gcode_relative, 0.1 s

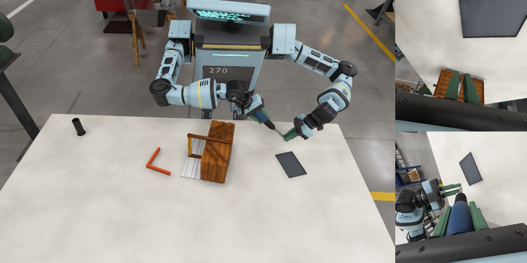R 409 153 1025, 0 71 -71, 0 -71 -71, 34. L 411 282 909, 0 -61 -80, 100 0 0, 11. Base. Camera 1283 -98 1823, -70 -4 -71, -5 100 0

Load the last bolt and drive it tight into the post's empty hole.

T1 G91 G1 X0.1 Y-0.9 Z1.0 A0.0 B0.0 C0.0 S0.6
T2 G91 G1 X-0.2 Y3.7 Z2.7
